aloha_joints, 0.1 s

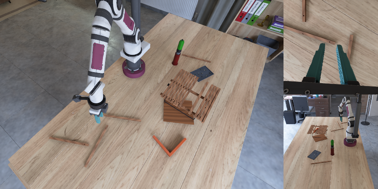R joints 70 32 101 -26 44 -96, 119 -438 122, -8 -21 -97, -42 89 -16, 26. Camera 410 -489 725, -28 41 -87, 82 57 0
[1.226, 0.561, 1.761, -0.445, 0.763, -1.670, 0.32]

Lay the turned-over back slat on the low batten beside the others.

[1.242, 0.545, 1.722, -0.282, 0.787, -1.837, 0.31]
